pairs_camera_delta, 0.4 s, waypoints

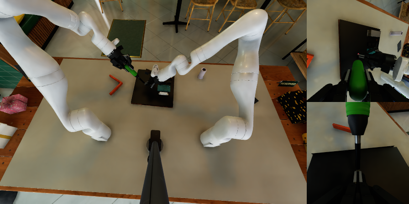R -40 -136 900, -63 21 75, 23 -87 43, 2. L -159 -219 794, 56 48 68, 82 -22 -52, 31. Camera 805, 0 -45 -89

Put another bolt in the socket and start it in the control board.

R: position x=-3 y=-3 z=-4 rotation rx=-0.1 ry=+0.0 rz=+0.0 grip=-2 | L: position x=+0 y=+0 z=+0 rotation rx=+0.0 ry=+0.1 rz=-0.1 grip=-10
